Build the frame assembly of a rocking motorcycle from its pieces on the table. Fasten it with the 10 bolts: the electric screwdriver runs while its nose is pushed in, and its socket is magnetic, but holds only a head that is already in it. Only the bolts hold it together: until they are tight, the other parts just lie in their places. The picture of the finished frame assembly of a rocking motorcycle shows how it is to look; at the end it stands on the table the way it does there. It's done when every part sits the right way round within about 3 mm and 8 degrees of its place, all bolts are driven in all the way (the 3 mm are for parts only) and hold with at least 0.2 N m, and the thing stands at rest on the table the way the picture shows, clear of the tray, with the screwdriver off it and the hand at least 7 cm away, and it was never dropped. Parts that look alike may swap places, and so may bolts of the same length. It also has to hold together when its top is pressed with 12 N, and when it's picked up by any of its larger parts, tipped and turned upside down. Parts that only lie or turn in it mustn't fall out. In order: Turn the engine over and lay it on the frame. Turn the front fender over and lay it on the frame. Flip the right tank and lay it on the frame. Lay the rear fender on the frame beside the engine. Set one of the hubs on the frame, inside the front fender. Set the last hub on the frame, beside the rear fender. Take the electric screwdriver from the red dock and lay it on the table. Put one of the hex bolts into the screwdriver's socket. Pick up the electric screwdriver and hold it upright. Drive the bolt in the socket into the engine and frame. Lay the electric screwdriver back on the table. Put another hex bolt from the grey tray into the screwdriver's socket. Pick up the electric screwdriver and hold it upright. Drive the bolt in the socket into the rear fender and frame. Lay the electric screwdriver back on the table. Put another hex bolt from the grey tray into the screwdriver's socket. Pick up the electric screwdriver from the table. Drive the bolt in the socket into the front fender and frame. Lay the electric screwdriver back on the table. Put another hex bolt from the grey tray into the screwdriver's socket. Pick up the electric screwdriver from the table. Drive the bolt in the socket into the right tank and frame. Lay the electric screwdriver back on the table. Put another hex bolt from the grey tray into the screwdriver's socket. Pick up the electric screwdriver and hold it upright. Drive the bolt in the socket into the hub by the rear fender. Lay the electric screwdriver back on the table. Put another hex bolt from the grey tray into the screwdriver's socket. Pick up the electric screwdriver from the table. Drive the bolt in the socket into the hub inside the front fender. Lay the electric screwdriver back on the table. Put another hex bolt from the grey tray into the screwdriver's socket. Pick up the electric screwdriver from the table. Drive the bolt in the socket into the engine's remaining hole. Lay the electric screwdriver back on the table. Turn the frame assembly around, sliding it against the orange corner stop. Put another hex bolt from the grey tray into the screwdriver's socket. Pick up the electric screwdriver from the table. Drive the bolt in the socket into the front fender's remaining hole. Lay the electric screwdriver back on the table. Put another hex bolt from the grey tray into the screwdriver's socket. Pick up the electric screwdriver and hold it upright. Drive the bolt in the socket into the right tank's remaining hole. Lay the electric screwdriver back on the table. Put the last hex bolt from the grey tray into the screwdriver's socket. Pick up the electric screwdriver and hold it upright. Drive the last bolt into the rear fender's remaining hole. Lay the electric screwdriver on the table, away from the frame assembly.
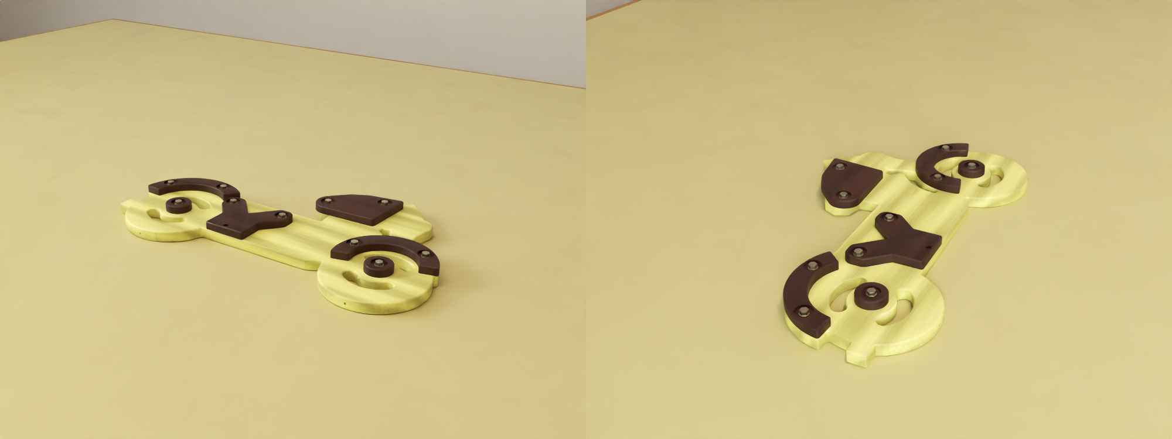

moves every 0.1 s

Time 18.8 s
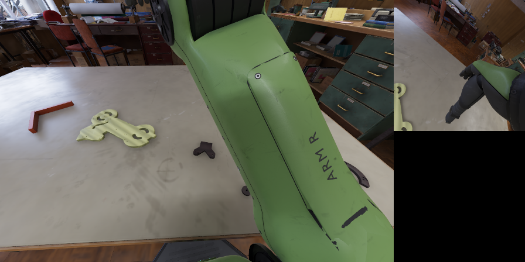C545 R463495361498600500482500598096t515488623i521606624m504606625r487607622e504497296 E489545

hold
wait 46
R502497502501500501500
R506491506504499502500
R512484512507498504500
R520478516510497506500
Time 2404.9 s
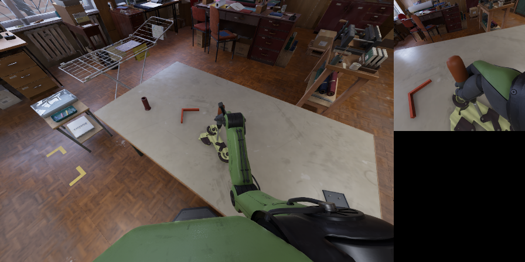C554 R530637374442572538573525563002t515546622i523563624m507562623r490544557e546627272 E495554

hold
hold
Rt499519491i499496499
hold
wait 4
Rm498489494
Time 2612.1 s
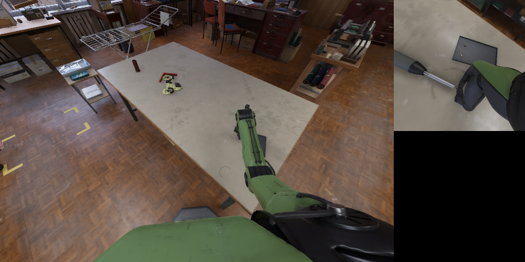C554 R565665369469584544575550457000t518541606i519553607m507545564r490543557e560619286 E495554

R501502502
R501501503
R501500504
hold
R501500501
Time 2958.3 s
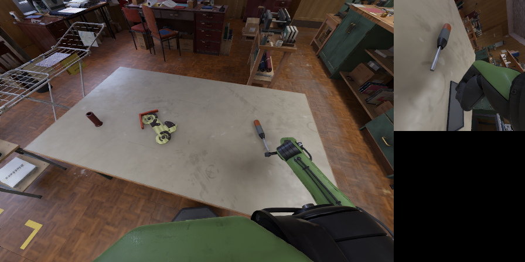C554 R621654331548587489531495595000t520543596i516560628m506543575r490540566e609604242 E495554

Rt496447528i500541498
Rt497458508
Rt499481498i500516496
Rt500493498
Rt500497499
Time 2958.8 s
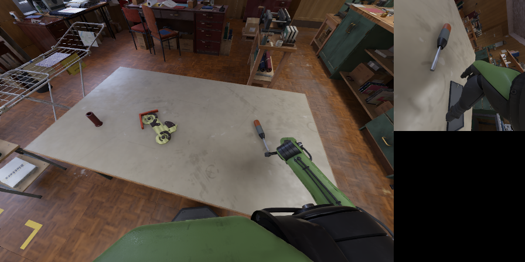C554 R621654331548587489531495595069t515490623i515604624m506543575r490540566e609604242 E495554

hold
hold
hold
R500495500
R500487500e500487500
R500481500e499480499
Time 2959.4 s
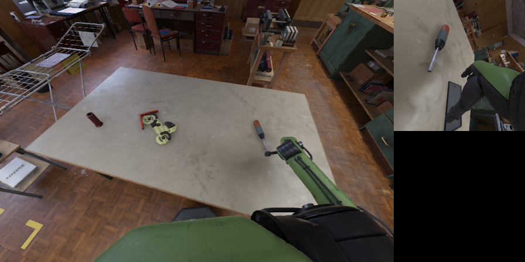C554 R620652331549587489531494595071t515488623i515605624m506543575r490540566e609604242 E495554

R500481500e499478499
R500487500
R500495500
hold
hold
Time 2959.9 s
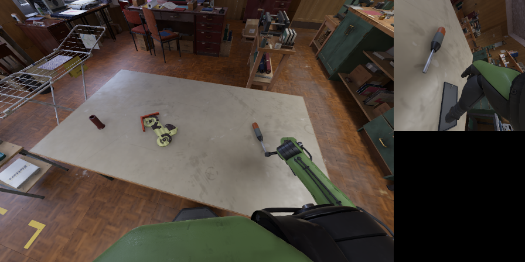C554 R621653331549587489531495595071t515488623i515605624m506543575r490540566e609604242 E495554

hold
hold
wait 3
Rt500506502i500498501
R502501500501502501500t500515501i500490501
R504502501502506503500t500516499i500489501
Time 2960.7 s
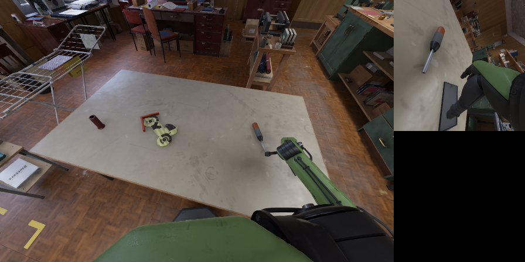C554 R621653331548587489533494594057t515498625i515598625m506543575r490540566e609604242 E495554

R506503502504510504500i500487498
R508504503505512505500t500507493i500487489
R509505503506514506500t501510487i501486483
R510505503507515506500t501510485i501490485
R510504503507515506500t501511489i501490493
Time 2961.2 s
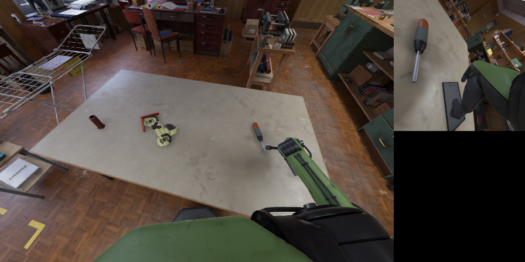C554 R625656333537592488553489584032t516514612i516578609m506543575r490540566e607606245 E495554

R509504503506515505500t501511495i501490499
R509504503506515505500t501509498i502488500
R509504502507515505500t501510500i501495500
R509504502507515505500i500495500
R508504503507515505500t500505500i500497500
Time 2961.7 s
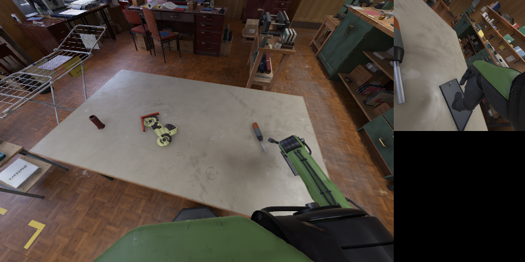C554 R629659335524597491577486563010t518529607i517565608m506543575r490540566e605608249 E495554

R508504503507515505500t499497499i500498499
R508504502507515504500t500498498i501495498m500500498r500500498
R508504502507515504500t500500498i501494498m500500497r500500497
R508504502507515504500m500500497r500500497
R507504502507515504500t500503500m500500497r500500497
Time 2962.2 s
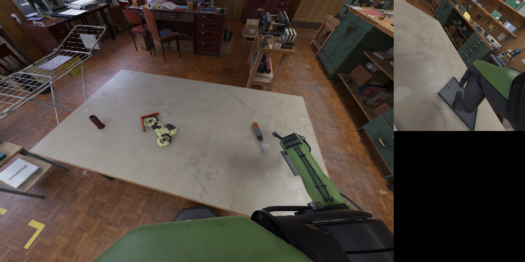C554 R633661336515599499592487538006t517530605i519558606m507543571r490540563e603609253 E495554

R507504501507515504500t500503500m500500497r500500497
R507504501507515504500t500500502i499504502m500500502r500500502
R507504501507515504500t500501501m500501503r500500504
R506504502507515504500
R506504501507516503500m500500502r500500502
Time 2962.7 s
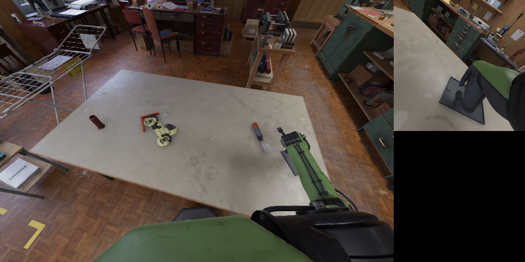C554 R636664338509599508599490509006t517532606i518562608m507544573r490540565e601610257 E495554

R505504500506515503500
R505505500506513503500
R504508500505510503500
R503511500503507503500
R501509500502504502500
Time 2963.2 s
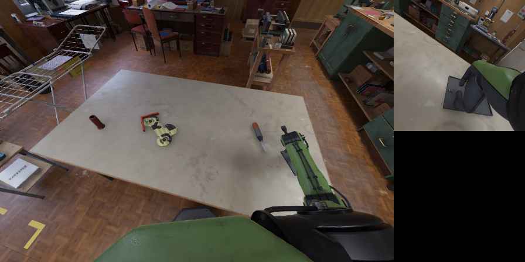C554 R638668338507599515599495489005t517532606i518562608m507543574r490540566e599611261 E495554

hold
hold
hold
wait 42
R500496500e499494501
R500489500e499487501
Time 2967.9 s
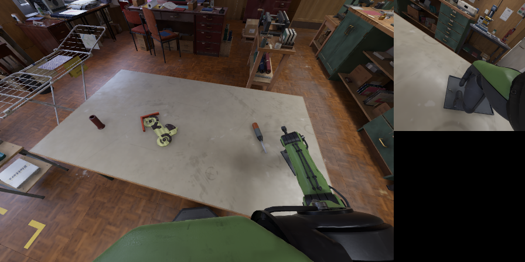C554 R638668338506599515599495489005t517532606i518562608m507543574r490540566e599611261 E495554

R500482500e500481501
R500481500e500481500
R500486500
hold
hold
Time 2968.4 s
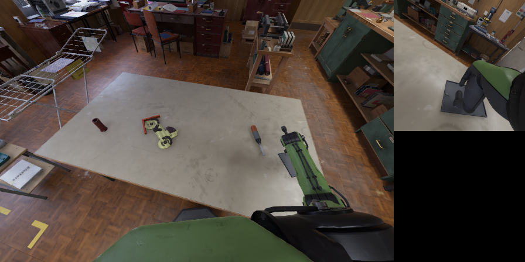C554 R638668338507599515599495489005t517532606i518562608m507543574r490540566e599611261 E495554

R500500500
hold
hold
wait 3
Rt500499500i500501500
R500502500500498500500t500498500i500502500
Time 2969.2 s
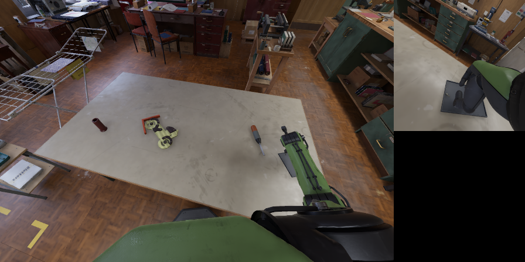C554 R638668338507599515599495489006t517532606i518562608m507543574r490540566e599611261 E495554

R501505500500495500500
R501508500499492500500
R501510499499490500500
R500513499500492500500
R500514500501495501500
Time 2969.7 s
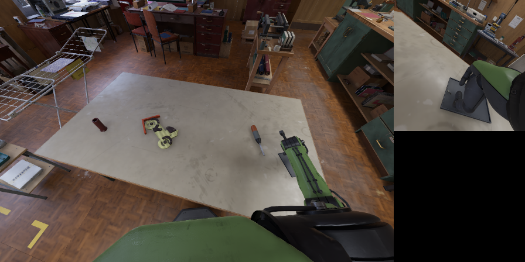C554 R639674338505599515600495502008t517530606i518564608m507543574r490540566e599612259 E495554

R500511500
R500505500500499501500
hold
hold
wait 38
R499501501
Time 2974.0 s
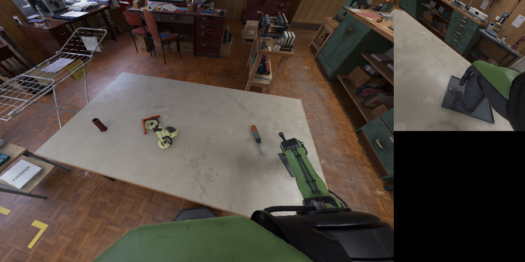C554 R639676338504599516600495504008t517530606i518564608m507543574r490540566e598612259 E495554

R499504504500499501500
R499507507500499502500
R500510509500499503500
R500511507500499503500
R500510504
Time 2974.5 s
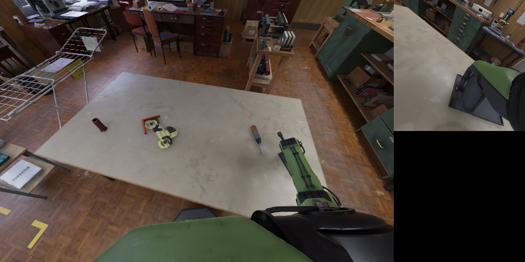C554 R638680341500599515600499505008t517530606i518564608m507543574r490540566e595613263 E495554

R499508501500499502500
R499504500
hold
Rt500501500i500498500
Ri500498499
Rt501504499i501496498m500500499r500500498
Rt501506498i501495498m500500497r500500497
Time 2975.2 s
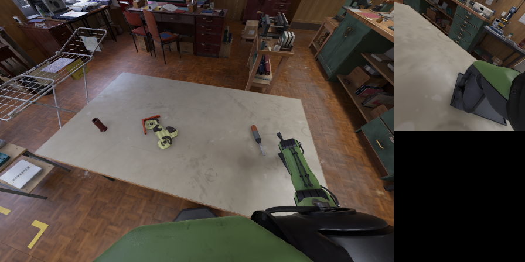C554 R638682342499599515600500506006t517532606i518562607m507543574r490540566e594613264 E495554

R500500500t501506498i501495498r500500497
Rm500500497r500500497
Rt500503499i500497499m500500497r500500497
Ri500498500m500500497r500500497
Rt499496503i499503503m499500500r500500499
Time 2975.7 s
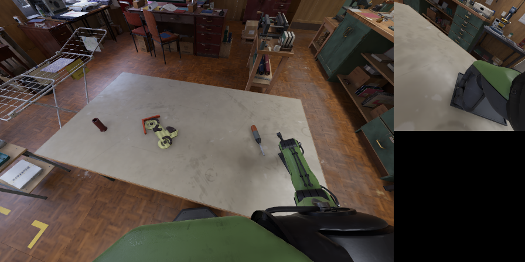C554 R638682342499599515600500506000t518539604i519556605m507543569r490540560e594613264 E495554

Rm499500506r500500506
Rr500500506
hold
hold
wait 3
R500501500
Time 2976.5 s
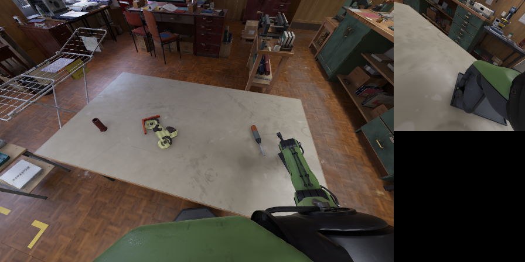C554 R638682342499599515600500506002t517534607i518560608m506543574r490540566e594613264 E495554

R500503500
R500504500t500502499i500499499
Rt501504498i501496498m500500499r500500499
Rt501506498i501494498m500500497r500500497
Rt501506498i501495498
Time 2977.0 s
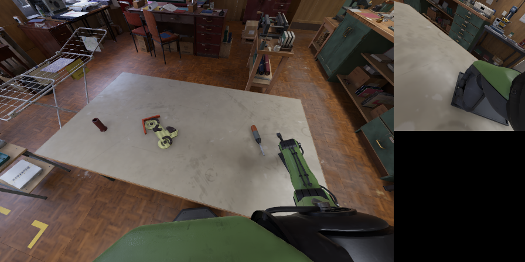C554 R638683342499599516600500506000t518539604i519556606m506543572r490540564e594613265 E495554

Rm500500497r500500497
Ri500498499m500500497r500500497
Rm500500497
Rt500503499i501497499m500500497r500500497
Rm500500497
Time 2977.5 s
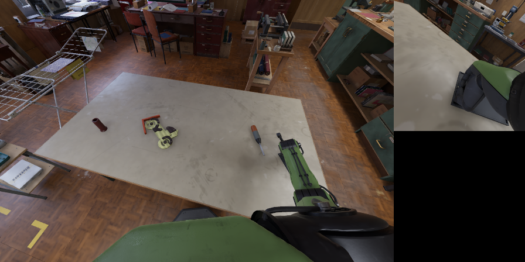C554 R638683342499599515600500506000t518540604i519555606m506543567r490540560e594614265 E495554

Rm500500497r500501497
Ri500497499m501500497
Rt500503499r500501498
Rm500501498r500501498
R500500499
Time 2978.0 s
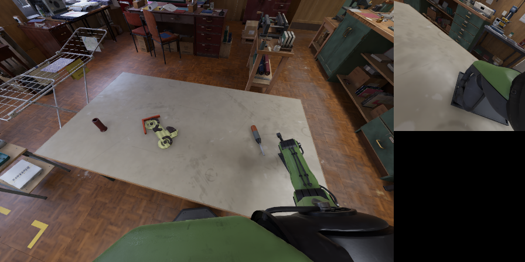C554 R638683342499599515600500506000t518541604i519555606m507544564r490542556e594614265 E495554

R500496499i500497500m500501499r500501499
R500490499500500499500m500501499
R500482500500500498500t500502499i500499500m500501500
R500477499499500497500i501498499r500500501
R500476500499500497500m500500501
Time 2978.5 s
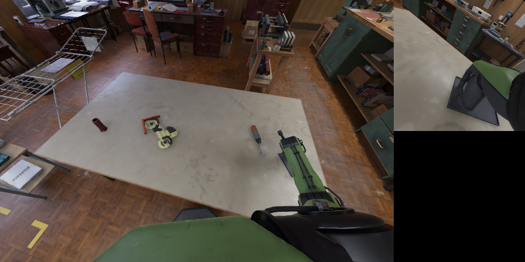C554 R638677341502599515600497506000t518541605i519554607m506545563r490543556e596613262 E495554

R500480500499499497500i500498499
R499489500m500500501
hold
R500499500
hold
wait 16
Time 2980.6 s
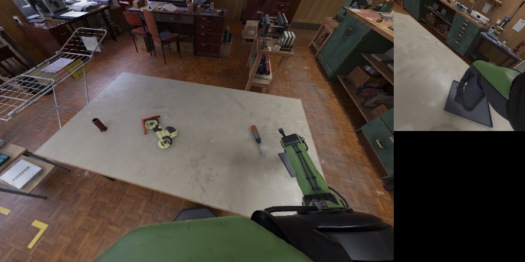C554 R638671341505599514600494507000t518541605i519554607m506545564r490543557e598611261 E495554

Rt500502500
hold
hold
hold
Rt500502499i501497499
hold
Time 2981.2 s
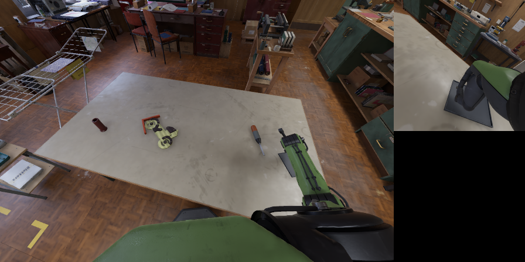C554 R638671341505599514600494507000t518541605i519554607m506545564r490543557e598611261 E495554

hold
hold
hold
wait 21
Rt501503499
hold
